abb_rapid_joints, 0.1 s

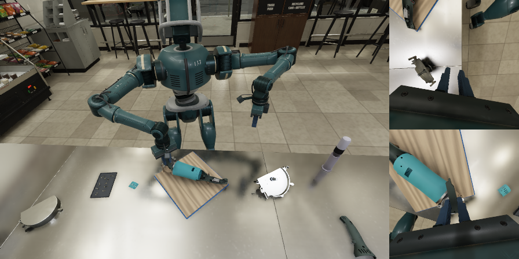R joints 86 40 -103 104 -97 76 40, 440 -162 882, 0 -1 -100, 42 -91 1, 16. L joints 114 65 -110 116 -80 87 -71, 399 289 1021, -1 0 -100, -87 49 0, 20. Torso joints 414. Base. Camera 1051 -69 1618, -74 7 -67, 14 99 -6
T_ROB_R: MoveAbsJ [85.6,40.3,-102.5,103.9,-97.4,76.2,40.1], vmax, fine, tool0;
T_ROB_R: g_MoveTo 16.1;
T_ROB_L: MoveAbsJ [113.9,65.1,-110.5,115.9,-80.3,87.2,-70.8], vmax, fine, tool0;
T_ROB_L: g_MoveTo 19.7;
Set_torso [413.5];
Set_base [0.0,0.0,0.0];

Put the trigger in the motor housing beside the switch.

T_ROB_R: MoveAbsJ [85.0,30.7,-101.5,96.6,-96.3,76.4,28.4], vmax, fine, tool0;
T_ROB_R: g_MoveTo 0.3;
T_ROB_L: MoveAbsJ [113.9,65.2,-110.5,115.8,-80.2,87.2,-70.9], vmax, fine, tool0;
Set_base [-0.1,0.1,0.0];
